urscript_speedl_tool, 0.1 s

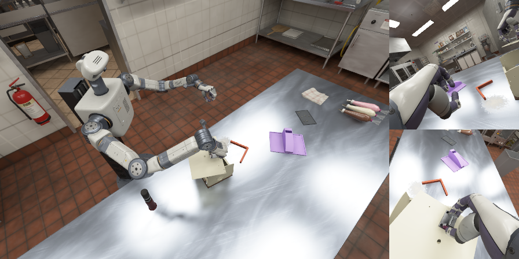R 51 827 560, -23 96 18, 96 20 19, 31, tips 15 23 124, 23 69 125, 6 70 125, -11 43 56, -22 42 51. L 62 848 991, 37 75 -55, -64 64 43, 3, tips 17 -34 107, 18 -60 108, 6 -43 74, -10 -40 66, -21 -39 59. Base. Camera 1075, -5 75 66, 100 7 0

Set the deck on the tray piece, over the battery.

speedl(in_tool([0.143, 0.119, 0.013, 0.08, -0.05, -0.66]), a=5) # right
rq_move(212) # right
set_thumb([0.000, 0.000, 0.000]) # right
set_index([0.000, 0.000, 0.000]) # right
set_middle([0.000, 0.000, 0.000]) # right
set_ring([0.000, 0.000, 0.000]) # right
set_little([0.000, 0.000, 0.000]) # right
speedl(in_tool([0.000, 0.000, 0.000, 0.00, 0.00, 0.00]), a=5) # left
rq_move(246) # left
set_thumb([0.000, 0.000, 0.000]) # left
set_index([0.000, 0.000, 0.000]) # left
set_middle([0.000, 0.000, 0.000]) # left
set_ring([0.000, 0.000, 0.000]) # left
set_little([0.000, 0.000, 0.000]) # left
set_base([0.000, 0.000, 0.00])
